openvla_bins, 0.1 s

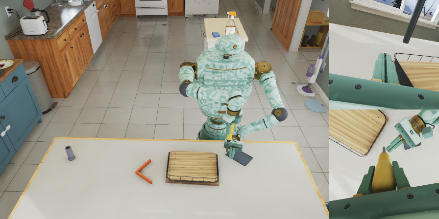R 361 113 1452, 3 79 61, 75 -42 51, 34. L 397 281 1577, -33 62 -71, -94 -17 28, 2. Base. Camera 1305, -4 -80 -60

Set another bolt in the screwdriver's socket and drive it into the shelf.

133 129 127 128 128 128 1 128 128 128 128 128 128 7 128 128 128
